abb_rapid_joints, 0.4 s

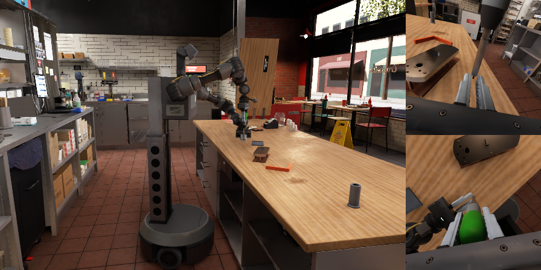R joints 114 -8 -109 90 -69 22 26, 484 42 1000, 3 -1 -100, -31 -95 0, 35. L joints 62 42 -101 96 -3 28 -127, 483 55 857, 0 -97 -23, -100 0 0, 11. Torso joints 718. Base. Camera 447 -1906 1272, -13 97 -19, 99 13 0
T_ROB_R: MoveAbsJ [114.0,-7.6,-108.5,89.8,-69.1,22.1,26.0], vmax, fine, tool0;
T_ROB_R: g_MoveTo 34.8;
T_ROB_L: MoveAbsJ [62.2,41.5,-101.4,96.5,-3.0,27.8,-126.5], vmax, fine, tool0;
T_ROB_L: g_MoveTo 11.2;
Set_torso [718.0];
Set_base [0.0,0.0,0.0];

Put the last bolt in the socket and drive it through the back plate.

T_ROB_R: MoveAbsJ [114.8,-5.4,-109.7,88.3,-69.4,23.4,22.2], vmax, fine, tool0;
T_ROB_R: g_MoveTo 0.2;
T_ROB_L: MoveAbsJ [66.0,47.5,-101.5,100.3,-8.5,27.8,-120.6], vmax, fine, tool0;
T_ROB_L: g_MoveTo 11.0;
